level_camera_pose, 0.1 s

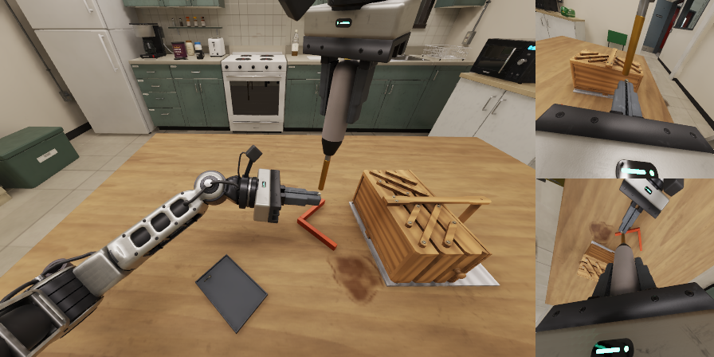R 109 102 295, 9 99 9, -69 0 72, 35. L 96 284 289, 99 11 -2, -2 0 -100, 2. Base. Camera 486, 0 62 78, 100 0 0
R527525324509599509431500572035 L524571322599511498498500400002 B500500500

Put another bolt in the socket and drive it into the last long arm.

R527525324509599509431500572026 L524571322599511498498500400000
